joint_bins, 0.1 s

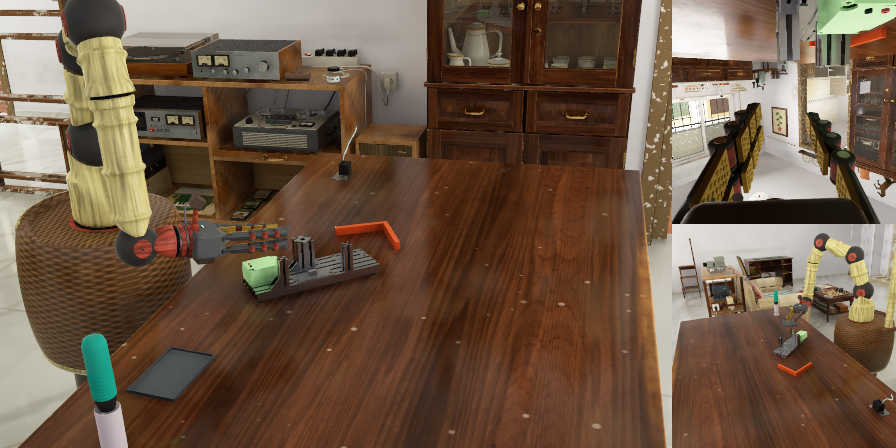R joints 49 18 40 111 85 82 9, 489 -108 153, 70 70 -15, -71 71 -1, 46. Torso joints 130. Base. Camera 1090 -1500 809, -29 87 -39, 95 30 -4

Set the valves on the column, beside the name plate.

128 128 128 128 128 128 128 90 128 128 142 128
